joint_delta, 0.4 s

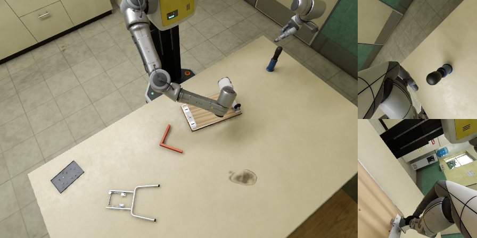R joints 56 25 -65 57 -60 83 39, 555 35 834, 1 53 -85, -94 29 17, 0, tips 17 42 134, 17 61 135, 7 48 68, -11 46 60. L joints 91 77 -99 101 119 -89 128, 539 383 996, -29 -63 -72, 31 -78 55, 35, tips 13 -15 134, 16 -86 136, 7 -47 80, -11 -44 71. Torso joints 732. Base. Camera 1044 -586 1894, -41 23 -88, 57 82 -5

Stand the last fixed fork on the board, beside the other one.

R495494496489495496488500t511524490i505474487m500500500r500500499 L500500500500500500500501t500500500i500500500m500500500r500500500 B500500500
